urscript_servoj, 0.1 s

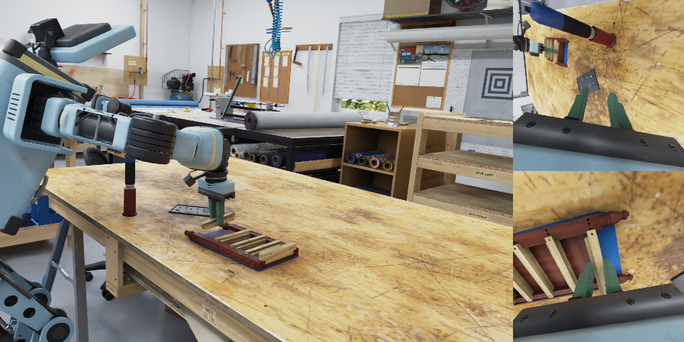R joints 106 78 -88 109 -99 76 -153, 460 -438 58, 9 1 -100, -8 100 0, 18. L joints 108 46 -78 118 100 -54 67, 449 46 182, 1 -70 -71, -1 71 -70, 33. Torso joints 372. Base. Camera -291 -1409 447, 67 72 -19, 74 -67 6
servoj([1.8536, 1.3569, -1.5413, 1.8962, -1.7256, 1.3200, -2.6644]) # right
rq_move(213) # right
servoj([1.8825, 0.8051, -1.3660, 2.0574, 1.7539, -0.9476, 1.1729]) # left
rq_move(177) # left
set_torso([0.372])
set_base([0.000, 0.000, 0.0000])

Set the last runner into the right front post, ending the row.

servoj([1.8469, 1.3611, -1.5433, 1.8944, -1.7283, 1.3112, -2.6677]) # right
rq_move(255) # right
servoj([1.8826, 0.8057, -1.3658, 2.0584, 1.7534, -0.9469, 1.1730]) # left
